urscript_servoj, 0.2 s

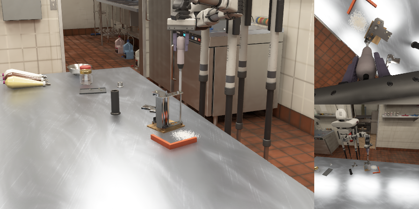R joints -97 105 81 77 80 98 138, 566 503 340, 4 7 -100, 87 -50 0, 35. Torso joints 668. Base. Camera 1283 2102 648, -34 -89 -30, -93 36 -1
servoj([-1.6954, 1.8247, 1.4191, 1.3474, 1.4046, 1.7074, 2.4110])
rq_move(174)
set_torso([0.668])
set_base([0.000, 0.000, 0.0000])

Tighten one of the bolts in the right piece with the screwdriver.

servoj([-1.6992, 1.8251, 1.4185, 1.3550, 1.4102, 1.7001, 2.4079])
rq_move(254)
